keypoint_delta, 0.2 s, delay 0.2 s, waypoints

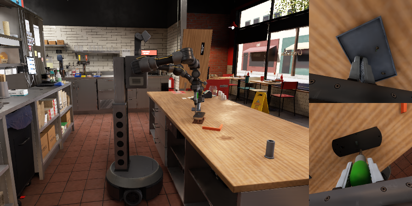R 356 316 1798, 4 100 -1, -41 0 -91, 35. L 467 497 2213, 0 100 -1, -68 0 73, 6. Base. Camera 1272, 0 19 98, 100 0 0

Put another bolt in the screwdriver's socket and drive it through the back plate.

R500496501486500468515500531 L501500501503499496495500504 B500500500
